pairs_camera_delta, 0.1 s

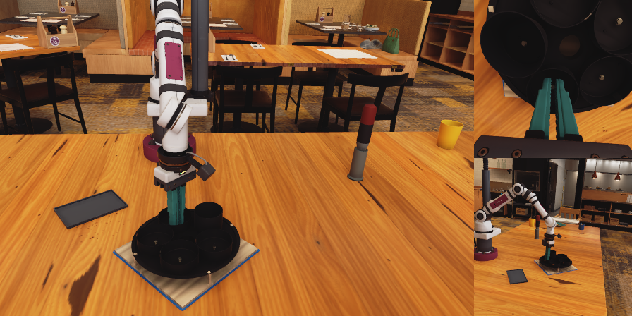R -132 136 792, -6 89 46, -65 31 -69, 6. Camera 519, 4 -90 -44

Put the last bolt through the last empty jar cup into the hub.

position x=-2 y=+1 z=-1 rotation rx=-1.3 ry=+20.1 rz=+9.8 grip=-6
